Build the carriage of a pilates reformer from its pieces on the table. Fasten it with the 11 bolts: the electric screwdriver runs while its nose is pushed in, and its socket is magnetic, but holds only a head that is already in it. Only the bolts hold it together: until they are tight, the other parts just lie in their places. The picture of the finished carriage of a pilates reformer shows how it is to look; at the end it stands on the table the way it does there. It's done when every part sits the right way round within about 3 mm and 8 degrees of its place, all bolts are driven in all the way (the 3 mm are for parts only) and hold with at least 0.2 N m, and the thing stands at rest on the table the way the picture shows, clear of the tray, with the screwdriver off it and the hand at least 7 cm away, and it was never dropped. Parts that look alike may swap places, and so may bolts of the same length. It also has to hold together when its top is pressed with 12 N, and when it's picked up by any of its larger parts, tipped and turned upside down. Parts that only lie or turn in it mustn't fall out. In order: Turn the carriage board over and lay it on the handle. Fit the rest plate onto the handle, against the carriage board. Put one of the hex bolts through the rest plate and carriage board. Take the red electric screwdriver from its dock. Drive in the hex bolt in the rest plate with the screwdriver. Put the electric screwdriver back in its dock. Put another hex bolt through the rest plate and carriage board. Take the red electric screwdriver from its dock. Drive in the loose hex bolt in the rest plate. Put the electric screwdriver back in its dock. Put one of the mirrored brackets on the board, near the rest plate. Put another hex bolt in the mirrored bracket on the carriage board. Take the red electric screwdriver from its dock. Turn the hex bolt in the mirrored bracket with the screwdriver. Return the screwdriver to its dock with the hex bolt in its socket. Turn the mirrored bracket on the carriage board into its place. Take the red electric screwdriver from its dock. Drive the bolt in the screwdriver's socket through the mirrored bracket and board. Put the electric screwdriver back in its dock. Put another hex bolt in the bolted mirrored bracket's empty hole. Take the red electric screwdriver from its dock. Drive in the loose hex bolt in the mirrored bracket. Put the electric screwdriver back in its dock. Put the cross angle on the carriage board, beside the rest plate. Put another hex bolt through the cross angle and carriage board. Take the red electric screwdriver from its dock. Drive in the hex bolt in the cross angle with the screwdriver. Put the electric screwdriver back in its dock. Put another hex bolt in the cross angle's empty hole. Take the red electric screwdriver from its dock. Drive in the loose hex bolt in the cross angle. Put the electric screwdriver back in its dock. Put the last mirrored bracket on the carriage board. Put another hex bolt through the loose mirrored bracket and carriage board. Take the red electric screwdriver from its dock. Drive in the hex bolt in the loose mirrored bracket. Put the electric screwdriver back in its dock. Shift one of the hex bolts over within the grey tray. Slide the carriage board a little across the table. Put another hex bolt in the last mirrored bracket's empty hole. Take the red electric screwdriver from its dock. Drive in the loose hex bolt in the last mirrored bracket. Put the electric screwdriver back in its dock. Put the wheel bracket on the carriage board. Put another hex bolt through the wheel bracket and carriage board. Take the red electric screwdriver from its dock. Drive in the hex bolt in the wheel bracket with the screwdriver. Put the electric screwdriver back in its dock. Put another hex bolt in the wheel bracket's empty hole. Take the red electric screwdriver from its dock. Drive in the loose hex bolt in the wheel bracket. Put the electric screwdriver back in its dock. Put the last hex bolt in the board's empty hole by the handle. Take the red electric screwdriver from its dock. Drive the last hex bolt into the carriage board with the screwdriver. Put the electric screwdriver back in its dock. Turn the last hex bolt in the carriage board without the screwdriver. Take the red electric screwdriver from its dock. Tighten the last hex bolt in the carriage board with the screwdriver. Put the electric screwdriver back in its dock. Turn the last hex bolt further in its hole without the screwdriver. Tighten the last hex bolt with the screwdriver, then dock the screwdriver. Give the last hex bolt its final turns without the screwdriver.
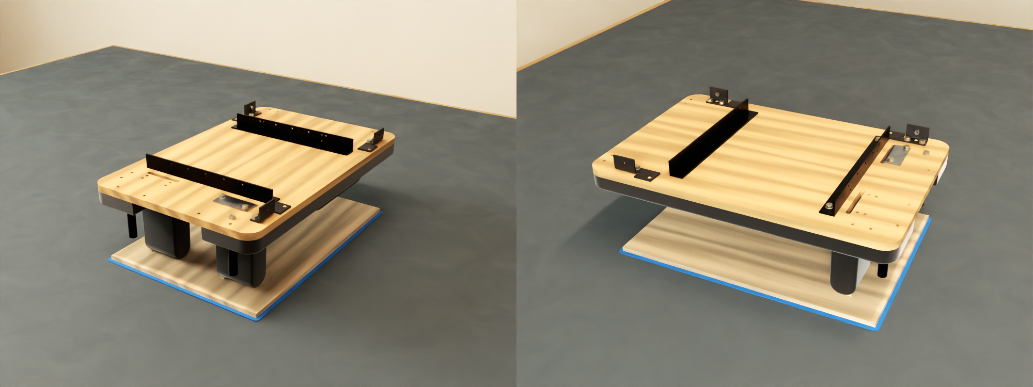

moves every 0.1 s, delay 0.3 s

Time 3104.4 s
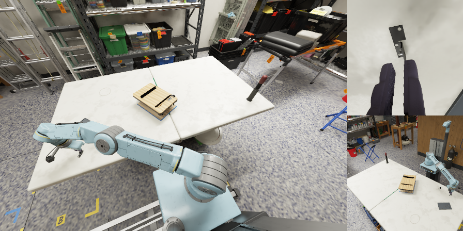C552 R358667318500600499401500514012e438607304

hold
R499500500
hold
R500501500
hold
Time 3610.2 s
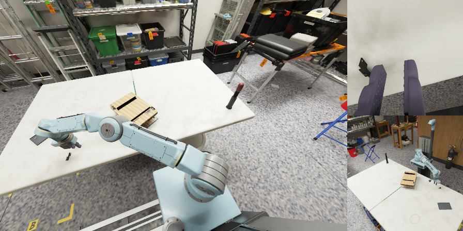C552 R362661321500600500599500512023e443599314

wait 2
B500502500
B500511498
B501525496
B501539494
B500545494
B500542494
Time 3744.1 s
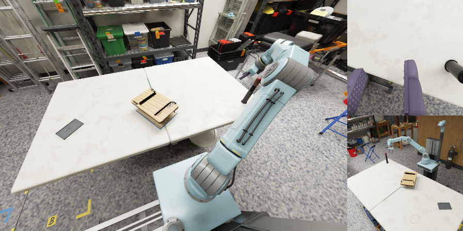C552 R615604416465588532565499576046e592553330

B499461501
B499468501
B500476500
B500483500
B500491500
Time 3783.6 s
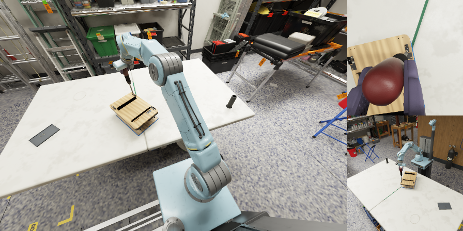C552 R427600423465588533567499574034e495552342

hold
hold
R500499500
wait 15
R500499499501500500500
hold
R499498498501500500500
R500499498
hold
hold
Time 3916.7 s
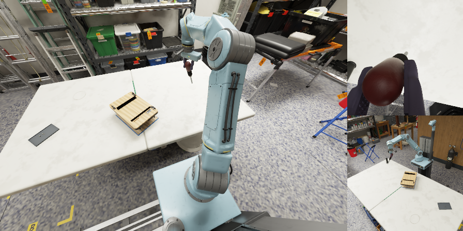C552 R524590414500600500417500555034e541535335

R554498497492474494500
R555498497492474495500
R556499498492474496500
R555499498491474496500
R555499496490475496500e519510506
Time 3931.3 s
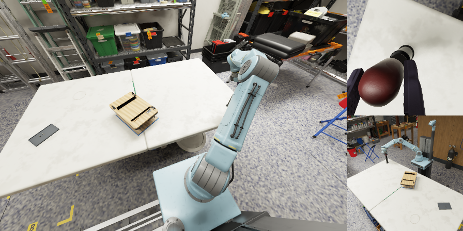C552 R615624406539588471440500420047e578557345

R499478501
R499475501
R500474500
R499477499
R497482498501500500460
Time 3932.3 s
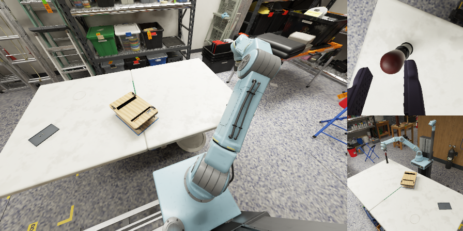C552 R612607405538588472439501421032e573550342

R445505495506506501500
R448504494506506501500
R449503493506506502500e487488492
R449503493506507502500
R448503492506507501500
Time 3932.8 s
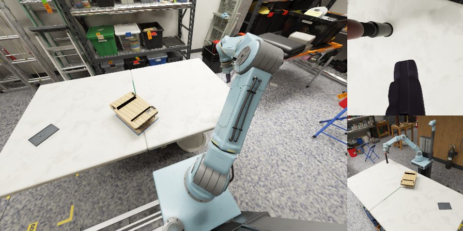C552 R587608403535591477431508428000e566542336

R446503494505507501500
R446503496505507502500
R446504497506506502500e485496501
R446505496506506502500
R445505496505507502500
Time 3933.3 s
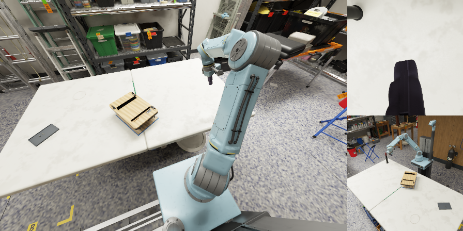C552 R559610400530594483423514438000e556535333

R445503495505507502500
R446503494505507502500
R447504494505507502500e483502504
R447506494505507503500
R448507493505507503500
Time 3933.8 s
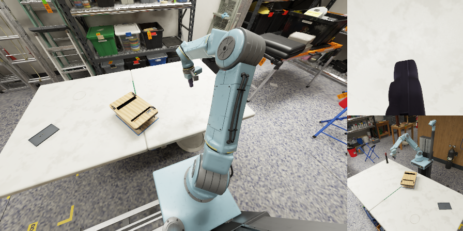C552 R528613398525596490415517450000e546534334

R448506494505506502500
R446506495505507502500
R447505496505507503500
R449504495505507503500e477508507
R448504494505507503500
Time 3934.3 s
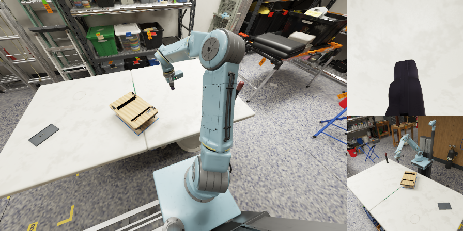C552 R499615394521598496409518464000e534535337

R446505495505507503500
R443504495505507503500
R445503497505506503500
R446502496505506504500e468515505
R446503494504507504500
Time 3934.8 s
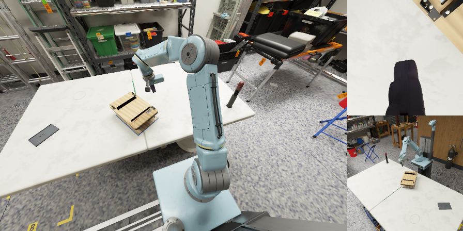C552 R469618392516599503404516478000e519540340

R448504494504507503500
R447505495505507503500
R447506495505507504500
R449506495504507504500e464524499
R447505494504507504500
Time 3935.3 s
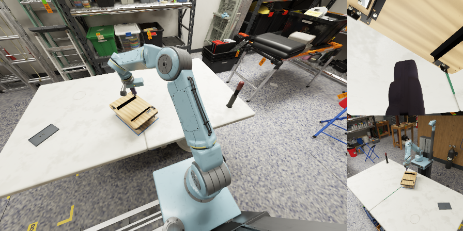C552 R440620389511599509401512492000e500548342

R447505494504507504500
R448505492504506504500
R454505494504505504500
R464504497503505503500
R473503498502504502500
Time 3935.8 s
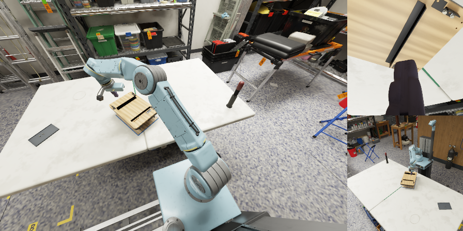C552 R410622386506599516400505507000e478562340

R484502499502502502500
R494500500
R499499500
hold
hold
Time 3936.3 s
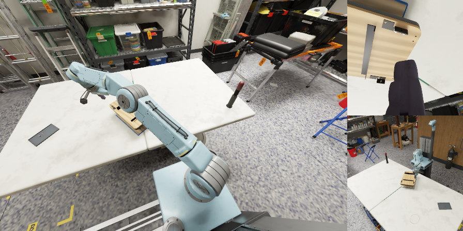C552 R393624384503598521401500515000e462577334

hold
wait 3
B500505500
B500513500
B500522500
B501530501
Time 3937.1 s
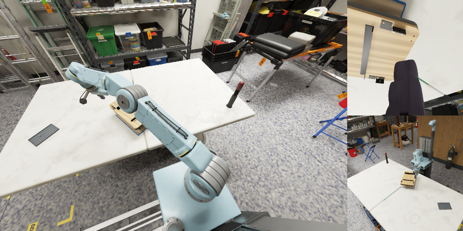C552 R392624384502598521401499515000e462577334

B501537501
B500544501
B500550500
B501556500
B501560501
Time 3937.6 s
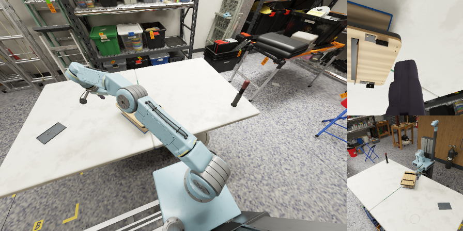C552 R392624384502598521401499515000e462577333

B500563501
B501566501
B501567501
B501568501
B501566501
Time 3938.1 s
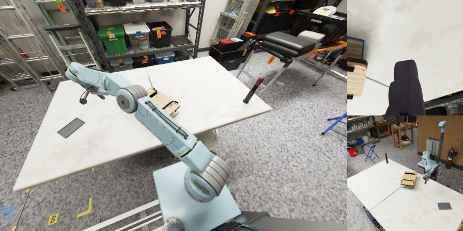C552 R392624384502598521401499515000e461578334

B501565501
B501561501
B501558501
B501552501
B501546501
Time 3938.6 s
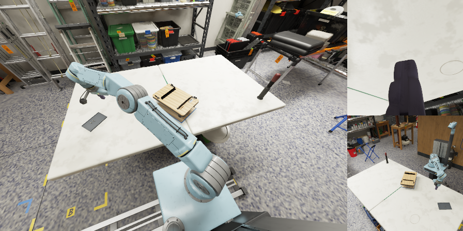C552 R392624384502598521401499515000e462578334

B501540500
B500534500
B500526501
B501517501
B500508500
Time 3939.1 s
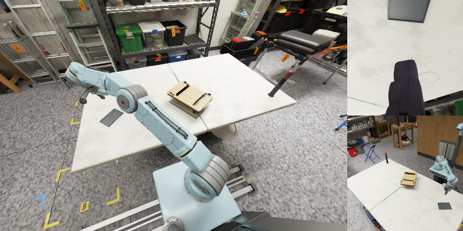C552 R392624384502598521401499515000e462577334

hold
hold
hold
hold
hold
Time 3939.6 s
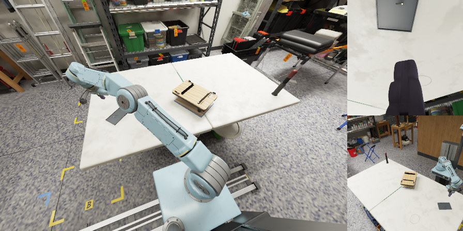C552 R392624385502598521401499515000e462578334

hold
hold
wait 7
R500506500
R499514501
R499524502
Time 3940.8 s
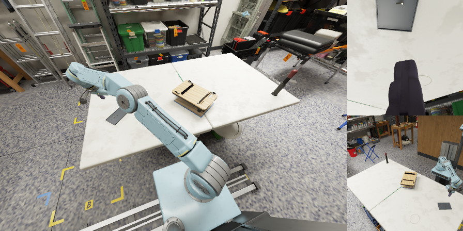C552 R392624384502598521401499515000e462577334

R500534503
R500543503500501500500
R500549502
R500549501
R499546502
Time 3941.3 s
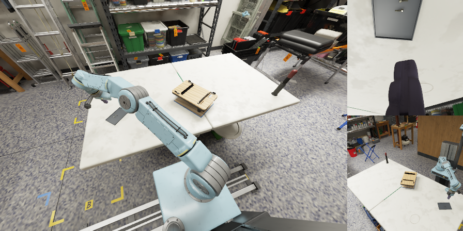C552 R392637385502598521401499515000e462580335

R499539502
R500529501
R501519500
R501513499
R501508499
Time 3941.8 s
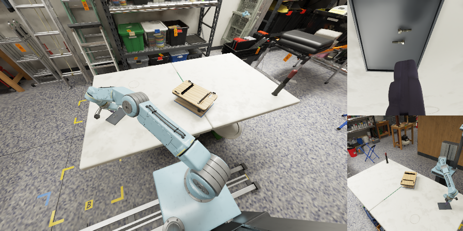C552 R392661386502598521401499516000e461591339

R501505499
Re502503503
hold
R500500501
hold
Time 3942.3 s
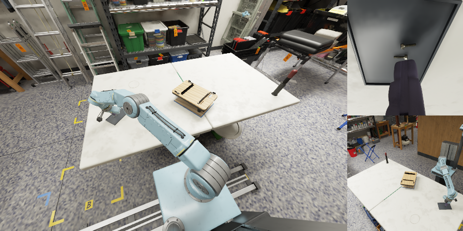C552 R392666386502598521401499516000e460594340

hold
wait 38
R500502500
R499504500
R499504500
R499503499499500500500
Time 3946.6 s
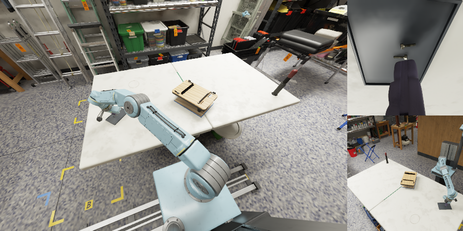C552 R392666386502598521401499516000e461594340

R500503499
R501504500
R501503500
hold
R500501500
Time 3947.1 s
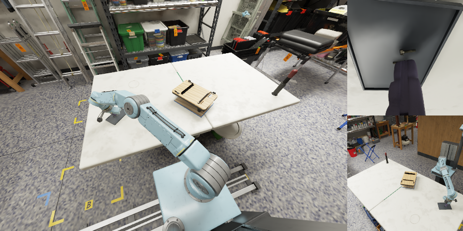C552 R392668386502598520401499516000e460596340

R500502500
hold
R500501500
R500501500
hold
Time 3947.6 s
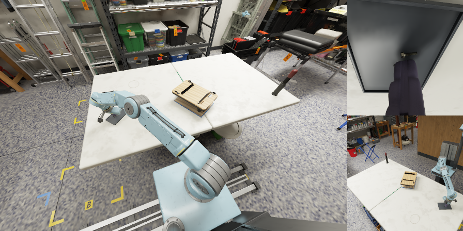C552 R392669386502598520401499516000e461596340

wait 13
R500500499
R500500495
R499500493
R498500495
R499500497
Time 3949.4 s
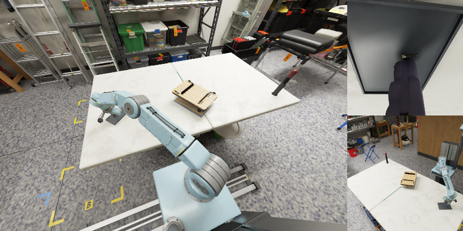C552 R392670385502598520401499516000e460596340

R500499499
R500497501
R500495502
R500493501
R500492500
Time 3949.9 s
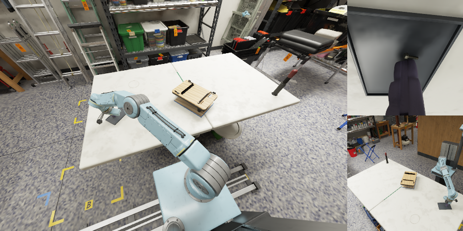C552 R392669384502598520401499516000e460595340

R500494500
R500497500
hold
hold
hold
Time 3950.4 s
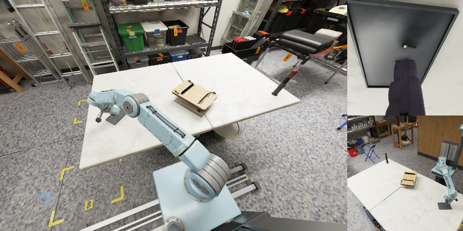C552 R392666384502598520401499516000e461593340

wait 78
R500495500500499500500
R500489500501497500500
R500490499502490500500
R500495500502482499500
R500499500503475498500
R499499500504470497500
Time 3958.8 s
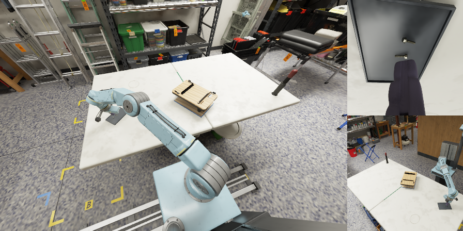C552 R392663384501598521401499512000e461591340

R499500500505469497500
R500500501506468497500e510491508
R500499500507468496500
R500499499508468495500
R500500499508468495500
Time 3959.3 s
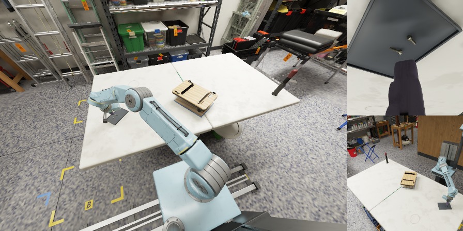C552 R392663384493596527408505461000e465585341

R500499500508469495500
R500500500509469494500
R500500500510470494500
R501499501511470493500e507493503
R500499500512470493500
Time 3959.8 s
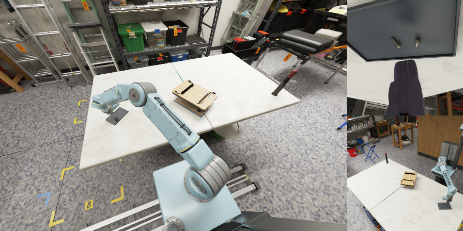C552 R391662384483592535448522417000e469581343

R500499499512471492500
R500499499512471492500
R500499500513471491500
R500500500514472491500
R499500499515472491500e501494497
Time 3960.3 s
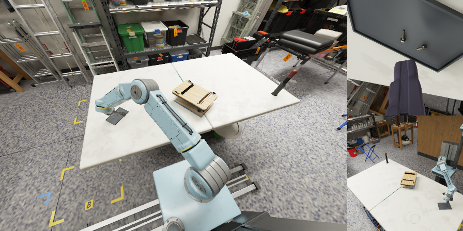C552 R392662384474587542505545411000e472577344

R500499499515472490500
R500498500516473489500
R500499500516474489500
R500500500517474489500
R500499500517475489500
